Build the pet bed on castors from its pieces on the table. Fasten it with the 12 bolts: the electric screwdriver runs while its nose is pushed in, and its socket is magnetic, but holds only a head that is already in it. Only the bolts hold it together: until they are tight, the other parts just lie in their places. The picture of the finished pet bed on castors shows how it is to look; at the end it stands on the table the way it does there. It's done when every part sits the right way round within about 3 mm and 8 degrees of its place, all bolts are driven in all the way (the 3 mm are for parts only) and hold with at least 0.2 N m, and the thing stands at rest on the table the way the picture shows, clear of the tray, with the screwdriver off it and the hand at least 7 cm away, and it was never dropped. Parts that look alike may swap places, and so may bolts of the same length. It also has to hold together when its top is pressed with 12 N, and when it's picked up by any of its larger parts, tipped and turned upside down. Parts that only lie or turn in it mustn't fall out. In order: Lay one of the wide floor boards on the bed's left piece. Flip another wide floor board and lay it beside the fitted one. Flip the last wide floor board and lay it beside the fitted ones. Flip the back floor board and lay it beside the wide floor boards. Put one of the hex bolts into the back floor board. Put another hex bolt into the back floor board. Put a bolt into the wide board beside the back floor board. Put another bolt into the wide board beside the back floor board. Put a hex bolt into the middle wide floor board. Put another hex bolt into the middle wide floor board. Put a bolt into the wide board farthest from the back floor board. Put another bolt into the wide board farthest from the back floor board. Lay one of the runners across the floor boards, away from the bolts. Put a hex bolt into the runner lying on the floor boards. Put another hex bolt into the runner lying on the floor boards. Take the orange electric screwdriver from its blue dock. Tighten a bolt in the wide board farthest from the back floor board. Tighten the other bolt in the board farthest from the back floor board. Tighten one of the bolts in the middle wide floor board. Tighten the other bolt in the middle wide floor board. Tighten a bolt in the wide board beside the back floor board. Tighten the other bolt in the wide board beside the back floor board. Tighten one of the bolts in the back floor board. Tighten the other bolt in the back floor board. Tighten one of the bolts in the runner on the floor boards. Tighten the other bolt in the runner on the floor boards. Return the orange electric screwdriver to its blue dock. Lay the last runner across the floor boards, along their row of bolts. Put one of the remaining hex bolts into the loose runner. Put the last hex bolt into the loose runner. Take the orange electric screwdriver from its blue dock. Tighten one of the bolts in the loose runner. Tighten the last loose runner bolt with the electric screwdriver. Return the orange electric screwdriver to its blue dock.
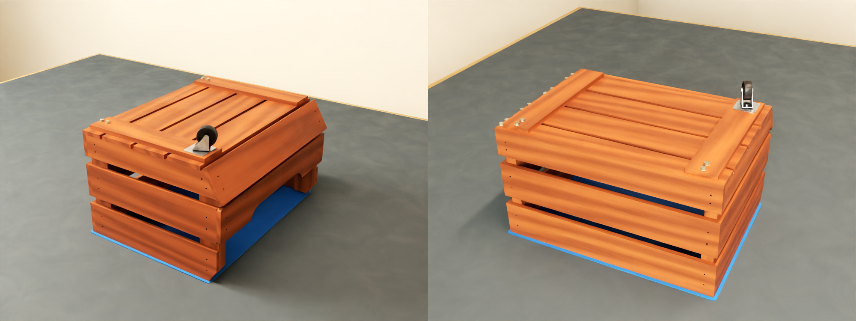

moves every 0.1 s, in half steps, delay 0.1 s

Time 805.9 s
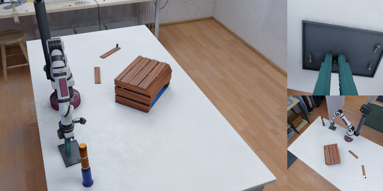C538 R414788506491599495551501414007

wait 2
R500496500
R498490499
R498486499
R500486500
hold
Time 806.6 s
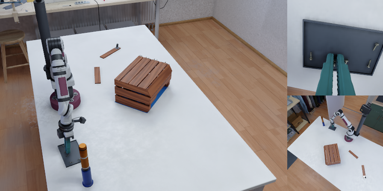C538 R414787506491599495551501414006

R500496500
hold
hold
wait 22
R502494501502500497500
R505484504503500493500
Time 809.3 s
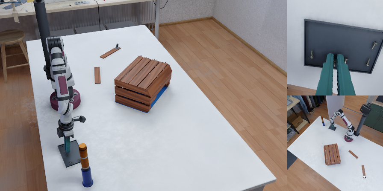C538 R414785506491599496551501414006

R519468515507502485500
R538452533512502479500
R555442547514502473500
R569444558515502471500
R576450566516502474500
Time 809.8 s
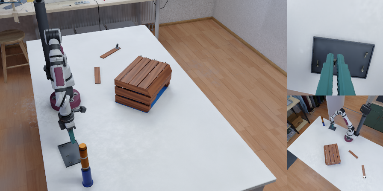C538 R424773515509600504549499413006

R579454568514502476500
R579456571513502477500
R579458571513502477500
R581460572513500477500
R579462574512500479500
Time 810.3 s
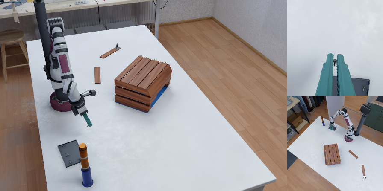C538 R442763531525596513548499412006

R578462578512502479500
R578464578512502479500
R580466576512500479500
R582468573512500482500
R585468573512502482500
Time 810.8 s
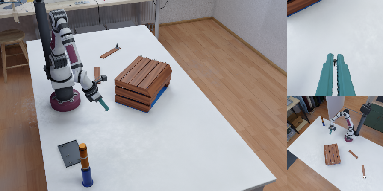C538 R462754550541589521547499412006

R585468573511502480500
R584470575511502480500
R584472575509500482500
R583474576509500482500
R581476578509500482500
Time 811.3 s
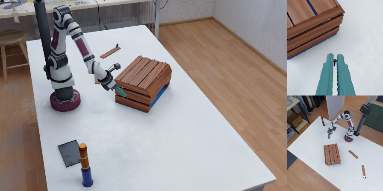C538 R485746571554580527546499411006

R579476581511502483500
R576478581510502485500
R572478580508502483500
R568480582508500483500
R569482586508500483500
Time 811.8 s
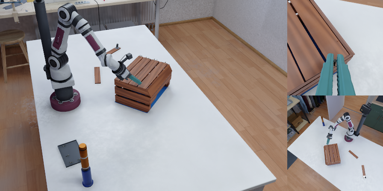C538 R502742590563571531544500410006

R571484590510500485500
R567486592510500485500
R562488596508500483500
R556490596508502483500
R555492598510502485500
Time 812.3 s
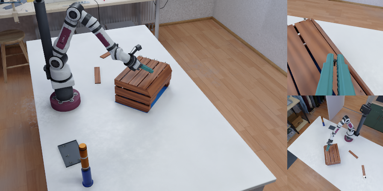C538 R520738616572559535543500410006

R553494596510500485500
R549498598509500482500
R545500600511500480500
R544500599512502479500
R537506588512502476500
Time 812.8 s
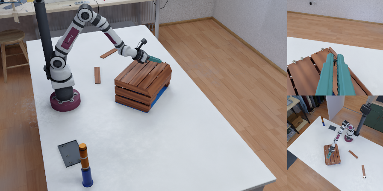C538 R532738641580545539543502410006

R526514570513502474500
R515522542512500479500
R505526519
R501522506501500496500
hold
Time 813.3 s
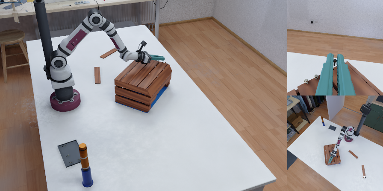C538 R536742651586531541542503409006

R500502500500500500500
hold
R500500500
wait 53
R500502500
hold
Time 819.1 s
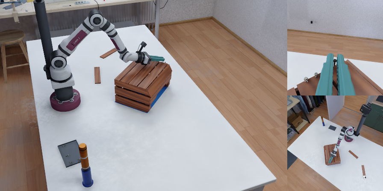C538 R536743651586531541542502409006

R499504502
hold
R500504503
R502504501
hold
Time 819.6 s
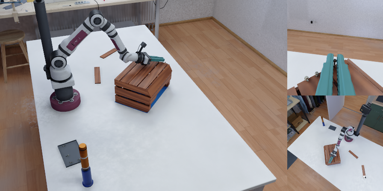C538 R536744652586531541542502409006

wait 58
R500502500
R500504500
R500506500
R500506500
R500506500
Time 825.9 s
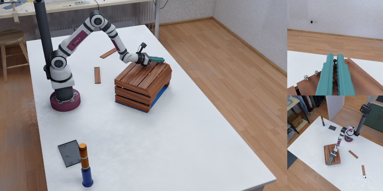C538 R536745652586531541542502409006

R500504500
R500504500
R500504500
hold
hold
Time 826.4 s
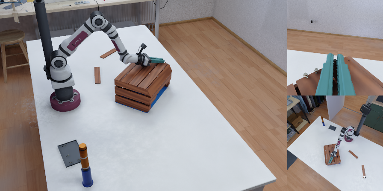C538 R536746652586531541542502409006

hold
hold
hold
hold
hold
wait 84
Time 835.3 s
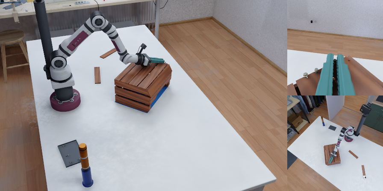C538 R536746652586531541542502409006

hold
hold
hold
hold
hold
hold
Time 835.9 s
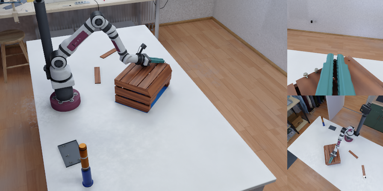C538 R536746652586531541542502409006

hold
hold
hold
hold
hold
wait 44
